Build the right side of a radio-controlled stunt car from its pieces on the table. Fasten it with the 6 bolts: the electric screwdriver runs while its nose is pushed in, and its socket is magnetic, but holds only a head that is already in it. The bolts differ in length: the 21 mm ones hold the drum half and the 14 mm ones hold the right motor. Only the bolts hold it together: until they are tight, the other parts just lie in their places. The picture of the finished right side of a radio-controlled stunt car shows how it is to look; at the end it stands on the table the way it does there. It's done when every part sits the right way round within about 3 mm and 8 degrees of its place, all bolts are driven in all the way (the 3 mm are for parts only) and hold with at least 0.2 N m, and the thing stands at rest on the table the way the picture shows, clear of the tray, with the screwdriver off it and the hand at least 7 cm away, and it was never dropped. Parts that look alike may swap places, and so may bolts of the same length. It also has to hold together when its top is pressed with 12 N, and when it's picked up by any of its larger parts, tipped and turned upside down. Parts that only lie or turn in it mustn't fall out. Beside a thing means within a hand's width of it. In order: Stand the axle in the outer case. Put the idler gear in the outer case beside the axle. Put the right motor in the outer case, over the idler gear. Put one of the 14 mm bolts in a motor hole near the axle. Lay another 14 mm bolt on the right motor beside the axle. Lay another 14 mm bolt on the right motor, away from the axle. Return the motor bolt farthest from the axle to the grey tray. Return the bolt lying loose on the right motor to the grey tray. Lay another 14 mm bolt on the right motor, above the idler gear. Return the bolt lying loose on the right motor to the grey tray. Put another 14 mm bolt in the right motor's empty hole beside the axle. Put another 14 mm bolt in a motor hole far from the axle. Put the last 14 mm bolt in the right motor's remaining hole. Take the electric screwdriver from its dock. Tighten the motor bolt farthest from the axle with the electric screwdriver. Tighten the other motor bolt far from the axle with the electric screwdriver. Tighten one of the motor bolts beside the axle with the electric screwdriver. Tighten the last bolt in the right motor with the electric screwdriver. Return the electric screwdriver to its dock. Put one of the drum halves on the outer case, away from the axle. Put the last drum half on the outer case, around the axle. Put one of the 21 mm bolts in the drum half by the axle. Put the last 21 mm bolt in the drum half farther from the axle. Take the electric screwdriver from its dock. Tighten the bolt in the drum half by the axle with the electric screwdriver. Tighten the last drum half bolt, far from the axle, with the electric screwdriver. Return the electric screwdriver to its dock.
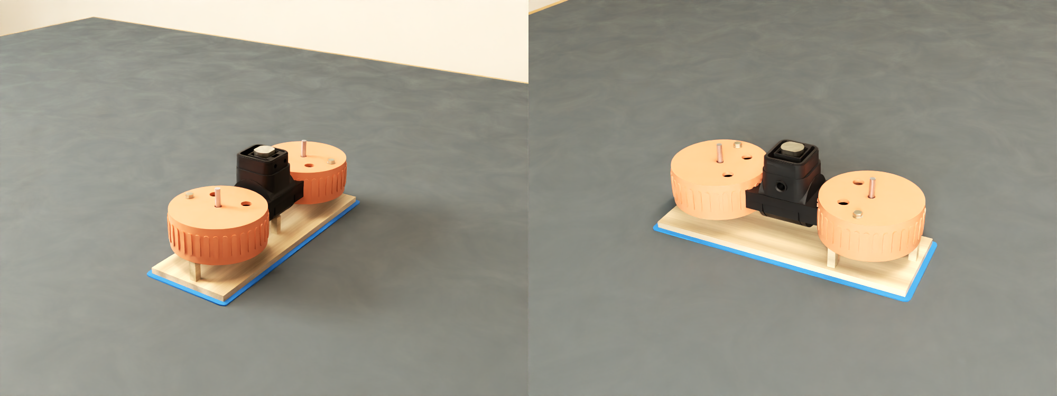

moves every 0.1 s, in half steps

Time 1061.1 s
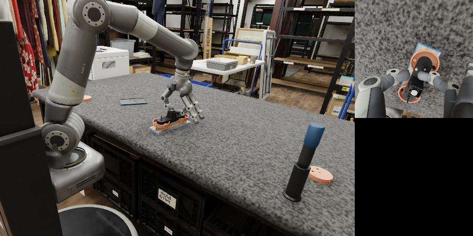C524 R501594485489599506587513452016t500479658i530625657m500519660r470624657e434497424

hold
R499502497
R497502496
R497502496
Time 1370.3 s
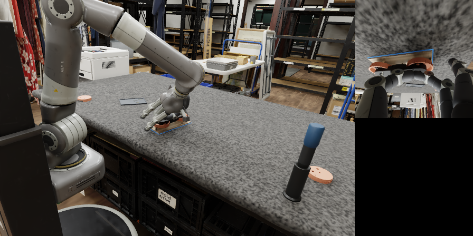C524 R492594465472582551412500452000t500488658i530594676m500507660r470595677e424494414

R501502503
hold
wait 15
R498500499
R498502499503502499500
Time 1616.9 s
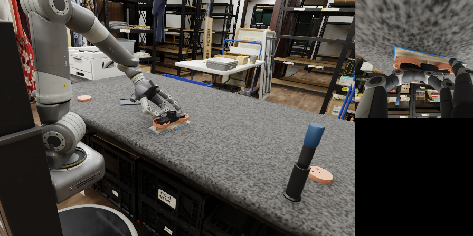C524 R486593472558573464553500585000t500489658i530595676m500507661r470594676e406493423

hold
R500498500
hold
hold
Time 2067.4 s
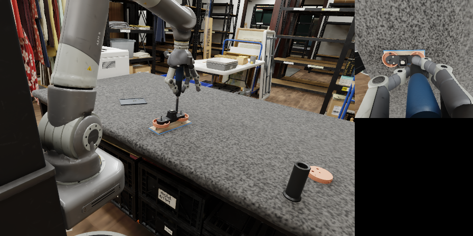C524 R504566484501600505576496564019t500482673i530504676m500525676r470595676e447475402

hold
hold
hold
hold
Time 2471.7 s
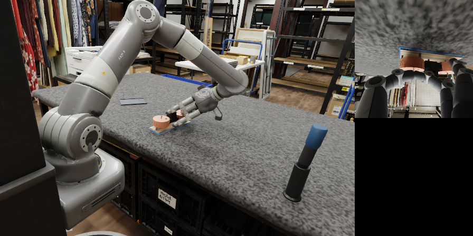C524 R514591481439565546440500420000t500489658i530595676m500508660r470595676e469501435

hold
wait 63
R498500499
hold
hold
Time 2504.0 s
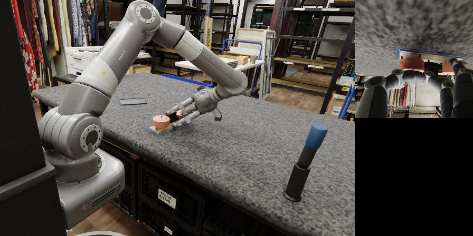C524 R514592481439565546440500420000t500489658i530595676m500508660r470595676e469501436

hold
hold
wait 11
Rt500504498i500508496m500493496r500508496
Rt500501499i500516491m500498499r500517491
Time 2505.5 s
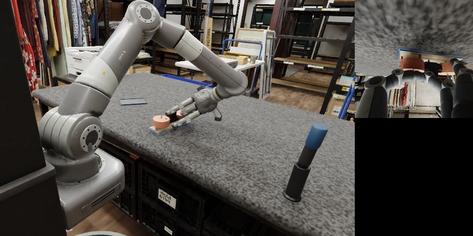C524 R514592481439565546440500420000t500489658i530599674m500508660r470599674e469501436

Rt500495500i500517490m500505500r500517491
Rt500496500i500516490r500516489
Ri500512492r500514490
Ri500510492r500511491
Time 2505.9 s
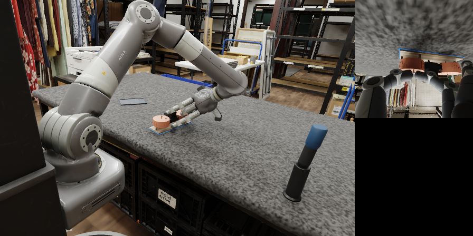C524 R514592481439565546440500420004t500485658i530618662m500513660r470620661e469501436

Ri500507494
Ri500505496
Rr500502499
hold
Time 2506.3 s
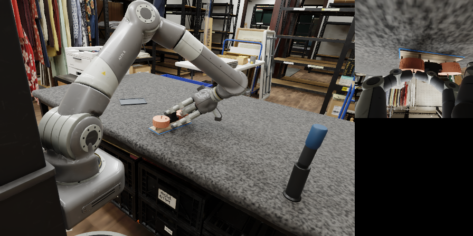C524 R514592481439565546440500420004t500485658i530625657m500513660r470625656e469501436

hold
R501498498
R501494498498500499500r500501499
R500488500494500494500
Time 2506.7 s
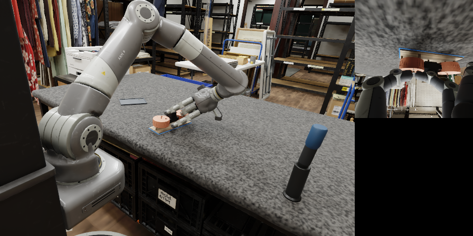C524 R514591481440566545440500420004t500485658i530625657m500513660r470623658e469501436

R502484501491500488500r500502498
R500480500489500483500
R500480500487500482500e453486506
R500486500488500484500
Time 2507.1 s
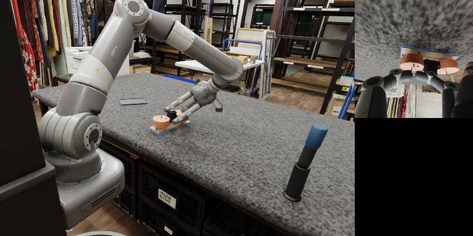C524 R514588481449576539440500420004t500485658i530625657m500513660r470623659e461497436

R502492501491500491500
R501496498496500495500
R500498500
hold
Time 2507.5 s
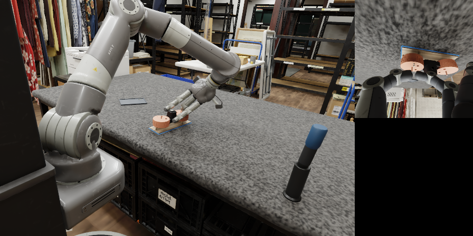C524 R514587481452579537440500420004t500485658i530625657m500513660r470623659e458497437

hold
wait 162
R500498500
R500494500
R495486504498498499500
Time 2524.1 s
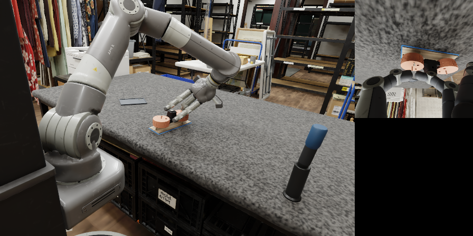C524 R514586481451579537440500420004t500485658i530625657m500513660r470623659e458497436

R489480512496494495500
R479472522495490493500
R469464536492486489500
R460460544490482485500r500503497
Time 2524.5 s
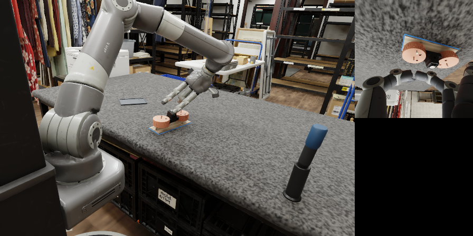C524 R509579487454584528447500415004t500485658i530625657m500513660r470623659e452494436

R449464556486476479500
R441470566486472476500
R435480574487470474500
R435488576488468473500
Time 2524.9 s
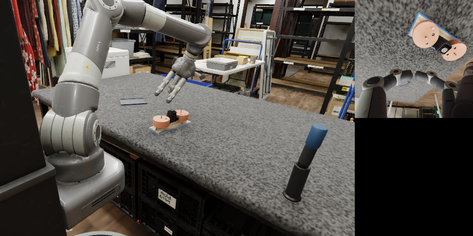C524 R496574501467594511466499406004t500485658i530625657m500513660r470622659e440495438

R434494575490468472500
R433502577491468470500
R429508580494468469500
R426512580497468469500e434538528
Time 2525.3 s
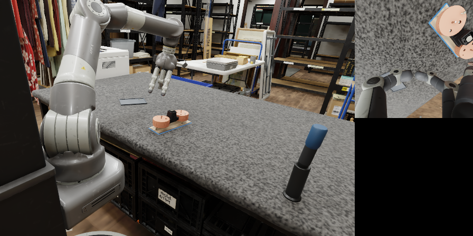C524 R481575519488599499490497400004t500485658i530625657m500513660r470622659e428500443

R429514575497468469500
R431516572498468470500
R433522573503468470500
R433528573503468470500
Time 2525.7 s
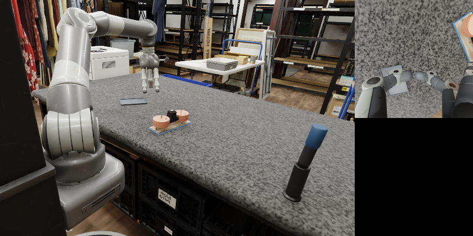C524 R466579535512599498515496401004t500485658i530625657m500513660r470622659e414509448

R433534568505470471500
R439540562508470473500
R441546557509472475500
R446552553508474477500
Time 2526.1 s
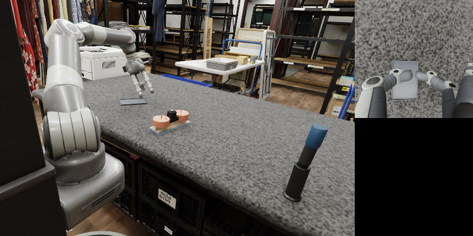C524 R453589548531595506535495407004t500485658i530625657m500513660r470622659e402518450

R454552546509478480500
R465544535509484484500
R475536525506488489500
R484528516504492493500
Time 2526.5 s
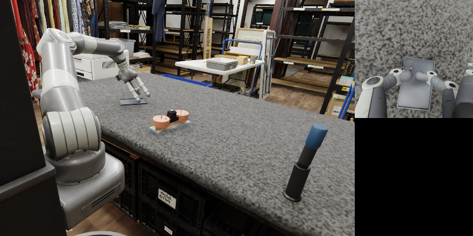C524 R446598556540590514546494411004t500485658i530625657m500513660r470622659e393526451

R493518508504496497500
R499510502503498499500
hold
R500502500
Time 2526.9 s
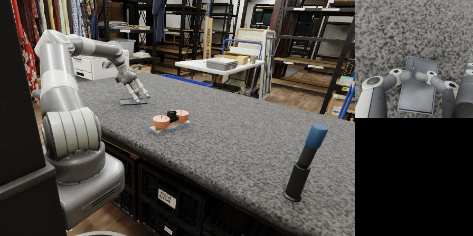C524 R445600557541590516547495412004t500485658i530625657m500513660r470622659e392527451

hold
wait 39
R503500499
R506502501
R509508505
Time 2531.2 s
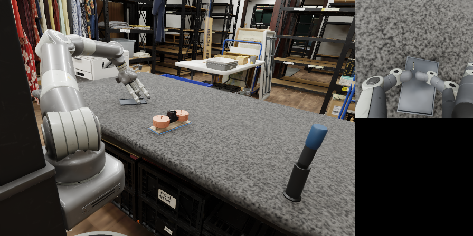C524 R446600557541590516547495412004t500485658i530625657m500513660r470622659e392527451

R512512507
R515514506
R515514506
R512514507
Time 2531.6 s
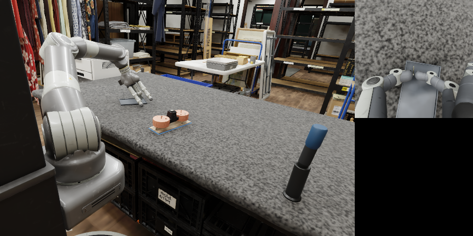C524 R449604558541590516547494412004t500485658i530625657m500513660r470622659e394529453

R509510505
R504506500
R501504498
hold
hold
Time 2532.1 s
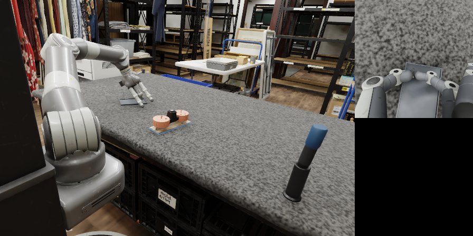C524 R450605559541590516547495412004t500485658i530625657m500513660r470622659e394530453

hold
hold
hold
Rt500499501
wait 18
Rt500498501
hold
hold
hold
hold
Rt500499502
hold
hold
hold
hold
Rt500498501
hold
hold
hold
Rt500498500
hold
hold
hold
hold
hold
Rt500499501
hold
hold
hold
hold
hold
hold
Rt500499502
hold
hold
R502502501502500501500
Rt500499501
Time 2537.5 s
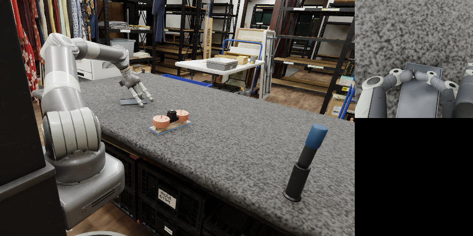C524 R450605559541590517547496412004t500485658i530625657m500513660r470622659e394529453

R501502498502500501500
R501502498504502502500r500503497
hold
Rr500503497
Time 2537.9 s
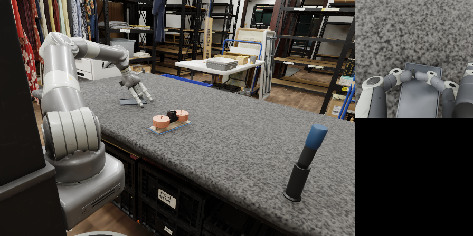C524 R450605559540590518546497411005t500484659i530625657m500513660r470623659e394528453

hold
Rt500499500r500504496
hold
Rr500504495
Rr500504495
Rr500505495
Rt500500499r500505494
Rr500505494
Rr500505494
Rr500505493
Rr500505493
Rr500505492
Rr500506491
Rt500500501r500504494
Rr500505493
Rr500506492
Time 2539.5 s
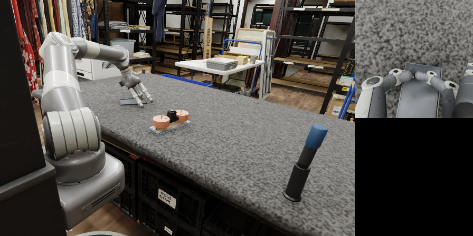C524 R450605558540590518546497411005t500485658i530625657m500513660r470626656e394528453

Rr500506491
Rr500507491
Rr500501498
Rr500499501
Rr500498501
Rr500497503
Rr500497503
Rr500497502
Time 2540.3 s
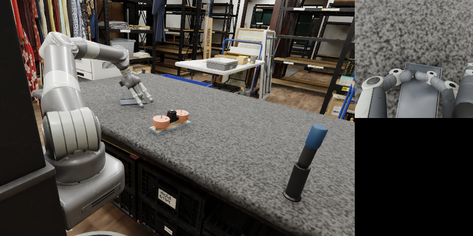C524 R450605558540590518546497411005t500485658i530625657m500513660r470624658e394528453

Rr500499501
Rr500501499
Rr500502498
Rr500502497
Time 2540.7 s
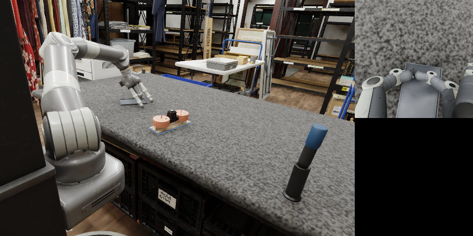C524 R450605558540590518546497411005t500485658i530625657m500513660r470624658e394528453

Rr500502498
Rr500504496
Rt500500499
Rr500504495
hold
Rr500504495
Rr500504495
Rt500500501r500504495
Rr500504495
Rr500505494
Rr500506493
Rr500507491
Rr500508491
Rr500508490
Rr500503497
Rr500501500
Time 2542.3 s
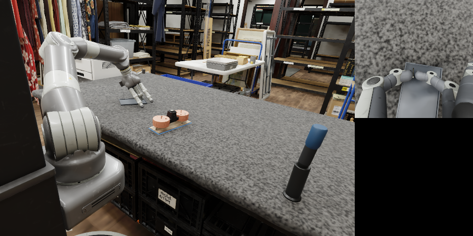C524 R450605558540590518546498411004t500485658i530625657m500513660r470628654e394528453

Rr500499501
Rt500499500r500498502
Rr500498502
hold
Rr500499500
Rr500499500
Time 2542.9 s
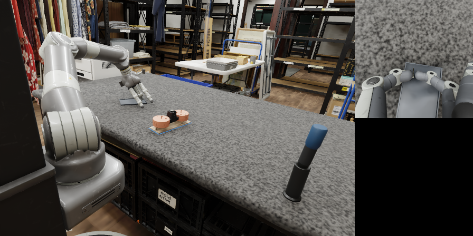C524 R450605558540590518546497411005t500485658i530625657m500513660r470625656e394528453

Rr500499501
Rr500500501
R501500498498500499500r500499501
R502498496
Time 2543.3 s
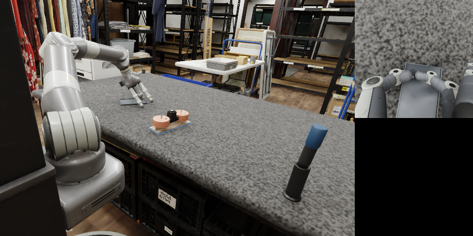C524 R450605558540590518546497411005t500485658i530625657m500513660r470625657e394529453

R503498495r500500499
R503500495498500499500r500505495
R502500496
R505500496
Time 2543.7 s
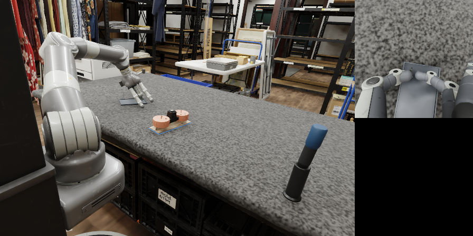C524 R450605557541590516546495411005t500484658i530625657m500513660r470623659e394528453

R505498496r500504496
R502498496498500499500r500503497
R502500496
R505500496
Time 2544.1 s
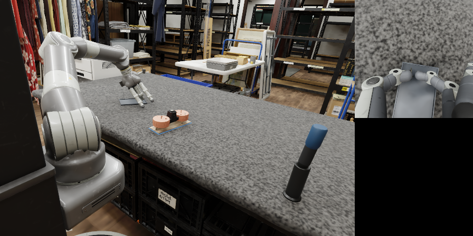C524 R451605557541590516546494411005t500484658i530625657m500513660r470623658e394528452

R505500496r500503497
R503502495
R503502495
R503500495
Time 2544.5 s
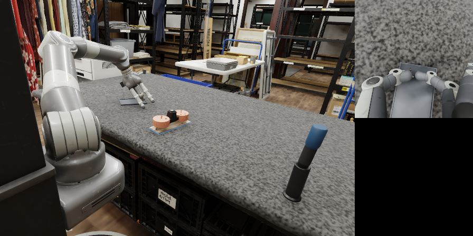C524 R452605555541590516546494411005t500484658i530625657m500513660r470623658e394527452

R503498495
R502500496498500499500
R501500498
R501498503
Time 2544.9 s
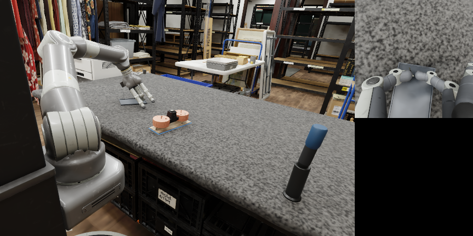C524 R452605555541590515546494411005t500484658i530625657m500513660r470623658e393527452

R498492504
R497486501
R490480497
R481476494
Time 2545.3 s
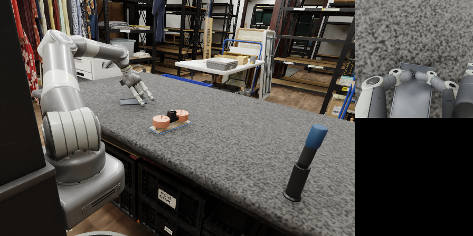C524 R451602555541590515546494411005t500484658i530625657m500513660r470623658e393526451

R477480492
R482484490
R489490494
hold
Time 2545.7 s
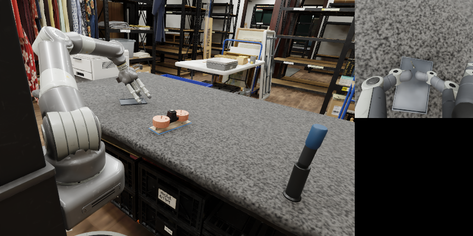C524 R447599553541590515546494411005t500484658i530625657m500513660r470623658e391524449

hold
hold
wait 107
R500498500
R500494500500498500500
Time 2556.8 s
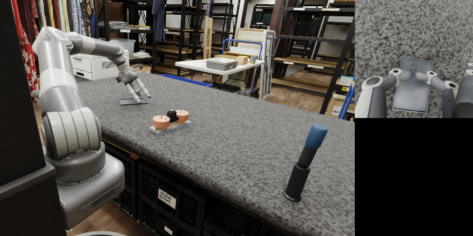C524 R447599553541590515546494411005t500484658i530625657m500513660r470623658e391524449

R501490498500494500500
R502488496500486500500
R505488496502478501500
R505488496502468501500
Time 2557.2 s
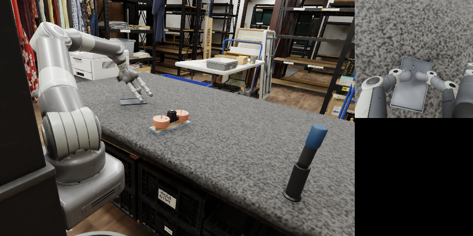C524 R447596553539590520555494417005t500484658i530625657m500513660r470623658e392520446

R506492494500460500500
R506502494500458500500
R507512495502462501500
R506514497502470501500
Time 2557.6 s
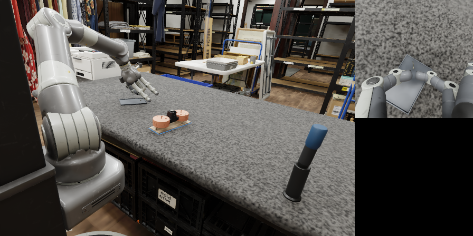C524 R449597552532590531578494437005t500484658i530625657m500513660r470623658e396510441

R504512497502480501500
R501510498500490500500
R501508498
R500504500
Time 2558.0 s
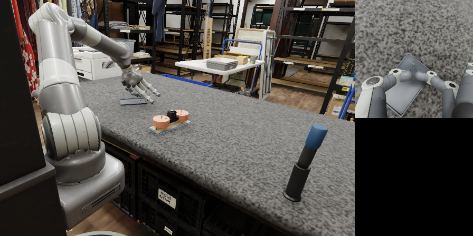C524 R449599552528590534583494445005t500484658i530625657m500513660r470623658e398507440

hold
hold
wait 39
R502502501
R505506503
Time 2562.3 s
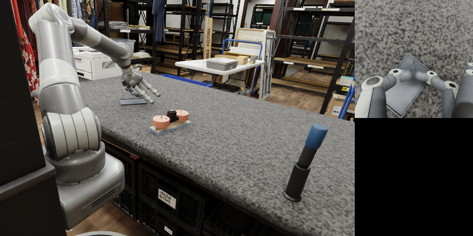C524 R449600552528590534583494445005t500484658i530625657m500513660r470623658e398507440

R510510508
R510512510
R511516513499502502500
R508518514
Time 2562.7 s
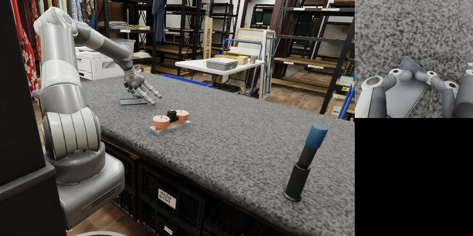C524 R451603555528590533583495444005t500484658i530625657m500513660r470623658e400510443

R507516513
R503512506
R503508504
R502504501
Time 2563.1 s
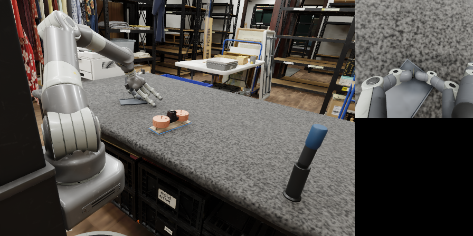C524 R452606556528590533583495444005t500484658i530625657m500513660r470623658e401512445

hold
hold
hold
hold
Rt500501500
hold
hold
hold
hold
hold
Rt500499500
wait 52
R499498502
hold
R500500500
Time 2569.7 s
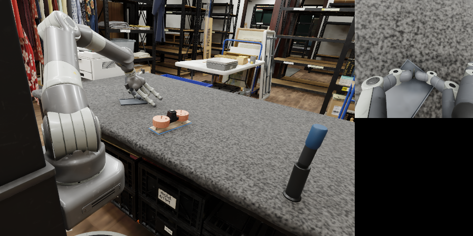C524 R452605556528590533583495444005t500484658i530625657m500513660r470623658e401512446

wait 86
R501498498
hold
hold
hold
hold
hold
hold
hold
hold
hold
hold
hold
hold
hold
hold
hold
hold
hold
hold
hold
hold
R500500500
hold
hold
R500500500
hold
hold
hold
hold
hold
hold
hold
hold
hold
hold
hold
hold
hold
hold
hold
hold
hold
hold
hold
hold
hold
hold
hold
hold
hold
hold
hold
hold
hold
hold
hold
hold
hold
hold
hold
hold
hold
hold
hold
hold
hold
hold
hold
hold
hold
hold
hold
hold
hold
hold
hold
hold
hold
hold
hold
hold
hold
hold
hold
hold
hold
hold
hold
hold
hold
hold
hold
hold
hold
hold
hold
hold
hold
hold
hold
Rt500502500m500498500r500502498
